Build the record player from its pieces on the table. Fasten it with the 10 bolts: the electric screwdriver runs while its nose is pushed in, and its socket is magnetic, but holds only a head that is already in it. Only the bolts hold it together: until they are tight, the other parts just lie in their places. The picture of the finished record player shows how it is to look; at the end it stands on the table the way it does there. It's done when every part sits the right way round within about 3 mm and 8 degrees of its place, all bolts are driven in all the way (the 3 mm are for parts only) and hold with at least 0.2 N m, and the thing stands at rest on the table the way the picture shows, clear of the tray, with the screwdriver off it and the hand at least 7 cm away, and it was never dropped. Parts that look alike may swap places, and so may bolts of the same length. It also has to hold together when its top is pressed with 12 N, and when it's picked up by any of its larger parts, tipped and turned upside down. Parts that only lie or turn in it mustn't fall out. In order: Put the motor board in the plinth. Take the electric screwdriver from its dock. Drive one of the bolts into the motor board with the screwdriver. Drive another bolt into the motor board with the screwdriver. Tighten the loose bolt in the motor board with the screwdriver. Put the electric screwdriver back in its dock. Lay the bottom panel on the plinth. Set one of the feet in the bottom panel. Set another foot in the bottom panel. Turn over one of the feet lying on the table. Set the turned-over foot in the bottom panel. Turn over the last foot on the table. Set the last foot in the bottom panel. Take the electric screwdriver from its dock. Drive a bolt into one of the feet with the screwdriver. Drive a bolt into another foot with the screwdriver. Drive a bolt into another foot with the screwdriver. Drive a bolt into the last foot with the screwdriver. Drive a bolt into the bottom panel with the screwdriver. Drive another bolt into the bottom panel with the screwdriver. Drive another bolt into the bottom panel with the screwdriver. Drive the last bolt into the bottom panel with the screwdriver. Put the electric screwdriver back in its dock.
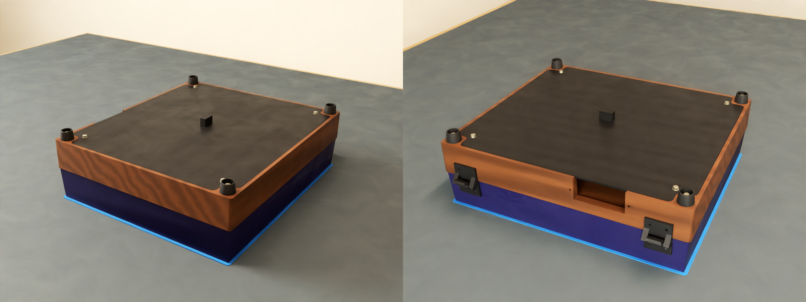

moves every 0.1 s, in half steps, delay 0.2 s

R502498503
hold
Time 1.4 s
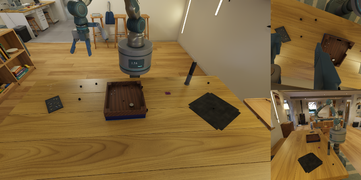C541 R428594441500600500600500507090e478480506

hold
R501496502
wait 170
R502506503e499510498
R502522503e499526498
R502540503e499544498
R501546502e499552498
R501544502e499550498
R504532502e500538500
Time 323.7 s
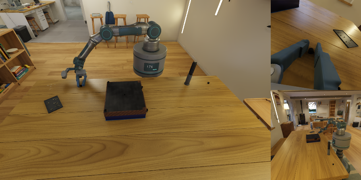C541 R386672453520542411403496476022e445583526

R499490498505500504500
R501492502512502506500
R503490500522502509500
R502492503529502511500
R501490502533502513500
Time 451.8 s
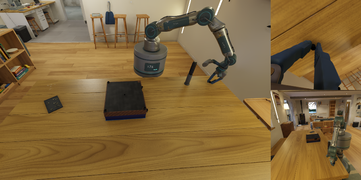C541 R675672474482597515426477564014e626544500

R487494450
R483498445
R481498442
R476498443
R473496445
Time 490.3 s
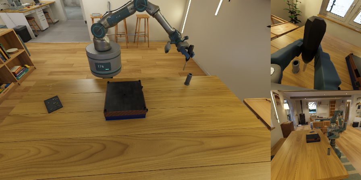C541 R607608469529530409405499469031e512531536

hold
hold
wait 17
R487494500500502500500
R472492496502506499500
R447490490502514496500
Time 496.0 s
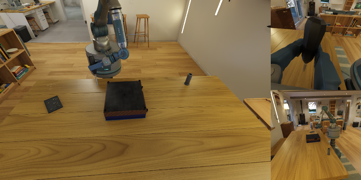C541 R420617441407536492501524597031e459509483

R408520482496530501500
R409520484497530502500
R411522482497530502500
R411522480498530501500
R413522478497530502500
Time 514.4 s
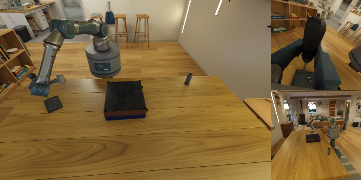C541 R335637428447539575580493560031e393555452

R490498533490524470500
R491498534489524473500
R492502536489526473500
R497506535489528473500
R498506537488528474500
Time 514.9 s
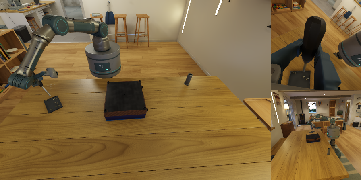C541 R332638435473554580586477545031e384552457

R502506539487528477500
R504508538487528477500
R506510538487528477500
R510510536487530480500
R514508535485532481500
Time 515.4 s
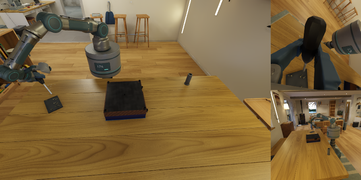C541 R332641445510565575588458525031e370550465

R518508534485532481500
R519510531485532484500
R522512529485532484500
R525512526486534485500
R528512524486534485500
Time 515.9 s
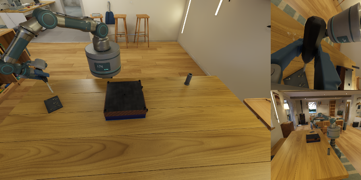C541 R335645453540569560584446506031e361546475

R531510521486536488500
R533510520487536490500
R535510516487536490500
R536508510488536491500
R536508508488536491500
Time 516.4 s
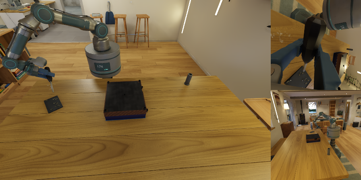C541 R342648458562569538577437490031e356542482

R536508505488538494500
R538508501489538496500
R540506497490538497500
R540504492492538496500
R541504488493538498500
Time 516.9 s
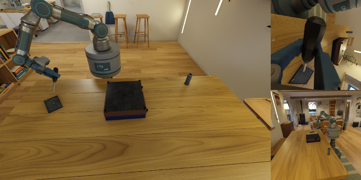C541 R352652459575566506565429472031e352534492

R541504484494538499500
R538504481496538501500
R535506476496540501500
R534506472496540501500
R534504466498540501500
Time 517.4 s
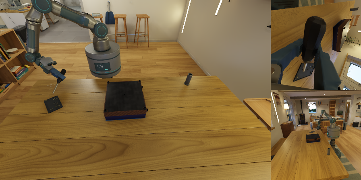C541 R362654455573565477551427455031e353529496

R532504460500538503500
R530504457500538503500
R528504454501540502500
R525502451502540503500
R521504449505538504500
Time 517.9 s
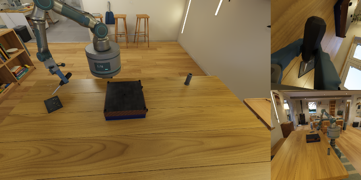C541 R369657446561565455536426442031e357525495

R519504445505538504500
R513504442507538502500
R508506441507538502500
R503506442507534502500
R503508448505530504500
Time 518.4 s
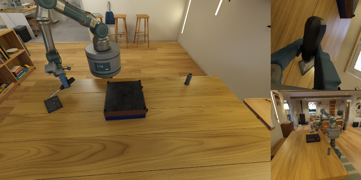C541 R374659430539569439512431429031e367523486

R501506462505522504500
R500506477504514502500
R500502490
hold
hold
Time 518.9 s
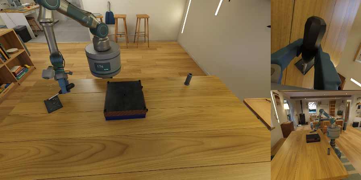C541 R374662420525573436498434425031e373523480

R502498503
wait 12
R500496500
R496496501
R492496499
R490496500
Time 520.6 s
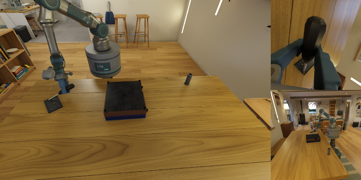C541 R373662419524573436498434425031e373523480

R490496500
R490496500
R492496499
R493496498
R496496498
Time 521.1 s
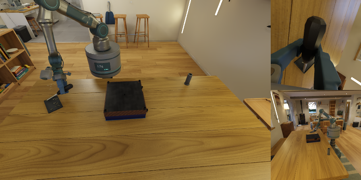C541 R370662419525573436498434425031e371524481

R496496498
hold
hold
hold
hold
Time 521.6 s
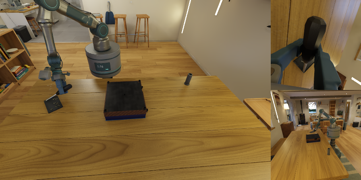C541 R370662418525573436498434425031e371524481

hold
hold
R501500502511494504500
R501504504524488509500
R502506506533484513500
R500506507534484514500
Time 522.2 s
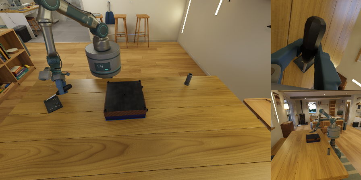C541 R370663418525576440501438422031e372524481

R500506507535482516500
R499506508535484516500
R498504507535484516500
R499504508534484514500
R497504510534482514500
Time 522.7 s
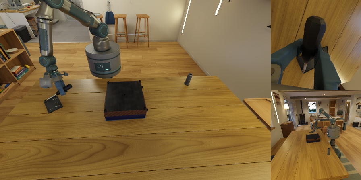C541 R370665420521594473522469407031e381521477

R497504510535482516500
R499502511535482516500
R500502510535482516500
R497502512534482514500
R497500512535484513500
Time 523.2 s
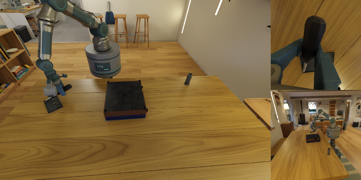C541 R369667423510599505538501407031e388525469

R496500511535482513500
R496500511535482513500
R496500511534482514500
R496498511535482513500
R494498512535482513500
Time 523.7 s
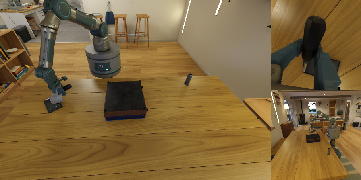C541 R368668425496594533547531417031e392533462

R494498512535482513500
R495496514535482513500
R494496512534482512500
R496496508523486507500
hold
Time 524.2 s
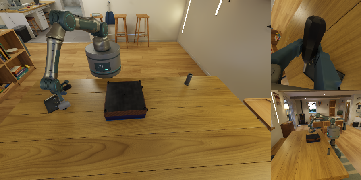C541 R367668428478579558552560439031e398546454

hold
R498496501502498499500
hold
R500498500
hold
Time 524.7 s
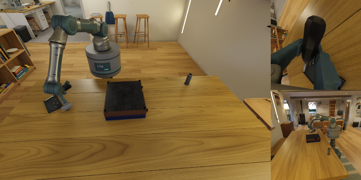C541 R367668429473573563552566446031e401551451

hold
R498494501
R497492500
hold
R499494498
R501492502
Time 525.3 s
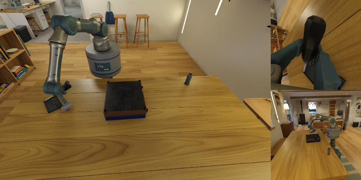C541 R366667429473573563553566446031e400551451

R504490502
R505488504
R506488505
R509486508
R509486511
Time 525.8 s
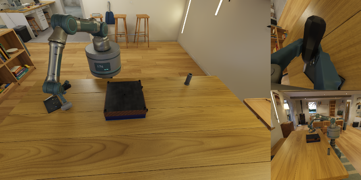C541 R367666429473573563553565446031e400550452

R507486512
R503488510
hold
R501494504
hold
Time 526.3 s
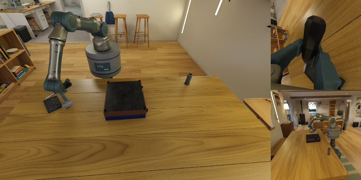C541 R368664431473573563553565446031e401546453

hold
hold
hold
hold
hold
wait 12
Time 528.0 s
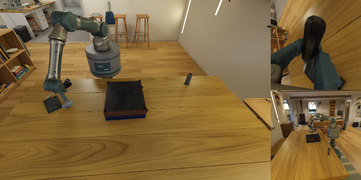C541 R368664431473573563553566446031e401546453

hold
R504492499
R508486497499502498500
R520474490498506497500
R537460482498510494500
R555450470496514491500
R574448458495520486500
R586446452493524485500
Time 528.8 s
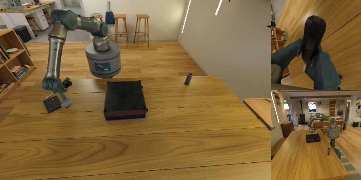C541 R371660429477574563553564444031e402544453

R592446449494526482500
R594446448493526480500
R593444447491526479500
R593442444492526476500
R596442444492526476500
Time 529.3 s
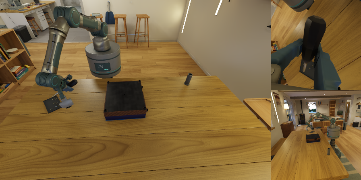C541 R395646415503580560547552429031e408540454

R594442445493526475500
R591442448492526473500
R588442450491526472500
R588444450491526472500
R588444450493524470500
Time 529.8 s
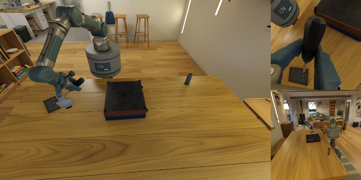C541 R416634402529580552540539417031e410540454

R585448450494524469500
R581450451493524468500
R578450453491522469500
R576450457491522469500
R574456458492522466500
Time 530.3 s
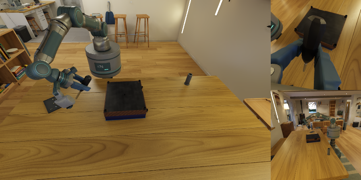C541 R439620387561571536529523407031e412540453

R572462460493522465500
R569466462493520465500
R566472465492518466500
R561478468492518466500
R557484472493516468500
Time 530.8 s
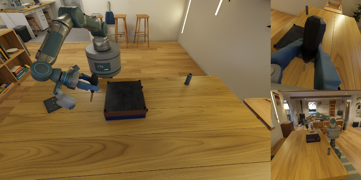C541 R458610377584551519517510402031e414541452

R547494479495514474500
R532504486495510481500
R518508494499506488500
R508508497500502493500
R503502500
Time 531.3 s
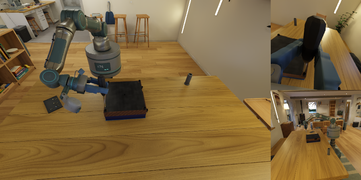C541 R470609370595532507507502400031e416545451

hold
hold
hold
hold
hold
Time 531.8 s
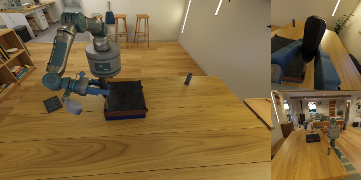C541 R470610370595530507506501400031e416546450

hold
hold
hold
hold
hold
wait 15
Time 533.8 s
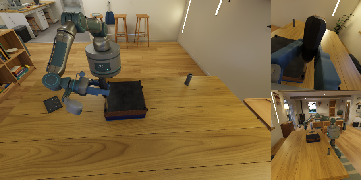C541 R470610370595530507506501400031e416546450

hold
hold
hold
hold
hold
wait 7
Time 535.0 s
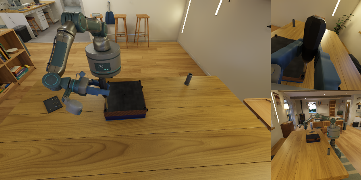C541 R470610370595530507506501400031e416546450

hold
R497498502
R491502502
R486506501
R483510501501500502500
R486510501
R491506502
R498502504
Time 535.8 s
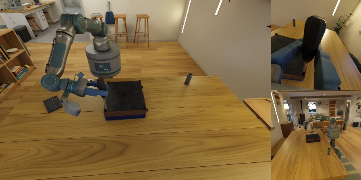C541 R468612370595530507507502400031e415548450

hold
hold
hold
hold
hold
R501498502
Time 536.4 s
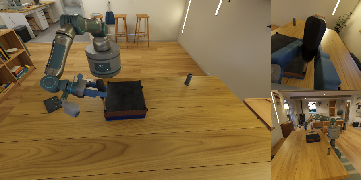C541 R467614370595530507507502400031e414549449

R500500500
R500502500
hold
R500500503
hold
R500500503
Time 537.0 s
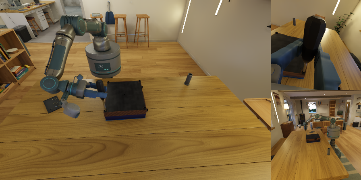C541 R467615369595530507507502400031e414550449

R500500503
R500496503
hold
hold
hold
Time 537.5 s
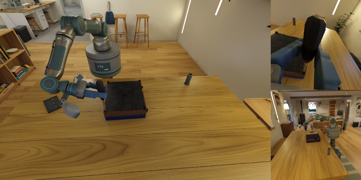C541 R466615369595530507506502400031e414551449

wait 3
R502496503
R504496505
R505496506
hold
R501498504
R498498504
R497498502
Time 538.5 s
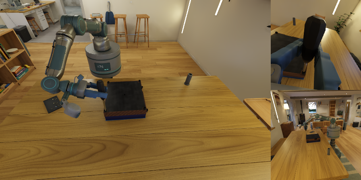C541 R467615370595530507506502400031e414550449

hold
R500498500
hold
R503498500
R504496502
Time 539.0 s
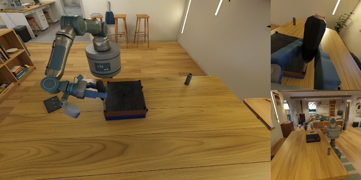C541 R466616369595530507507502400031e414551449

hold
R504498505
R502498506
R500498507
hold
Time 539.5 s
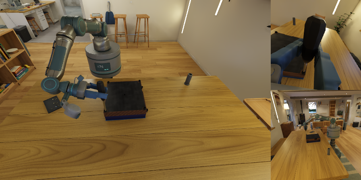C541 R467616369595530507507502400031e414551449

R497498502
hold
hold
R501496502
hold
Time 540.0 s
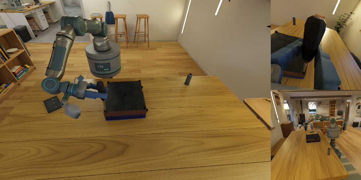C541 R467617369595530507507502400031e414551449

hold
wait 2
R498498504
R498500504
R498502504
hold
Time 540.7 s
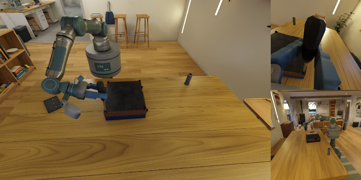C541 R467617369595530507507502400031e414551449

R500496503
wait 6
R502498503
R502502503
R501506502
R500508503
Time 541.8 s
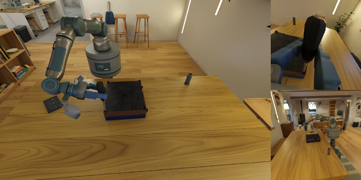C541 R466617369595530507507502400031e414551449

R500508503
hold
R502506503
hold
hold
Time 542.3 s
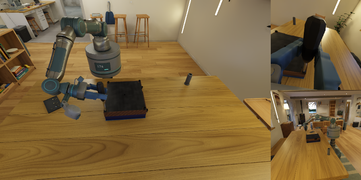C541 R466618369595530507507502400031e414553448

hold
hold
hold
hold
hold
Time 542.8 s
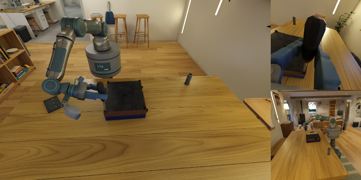C541 R467618369595530507507502400031e414553448

hold
hold
hold
hold
hold
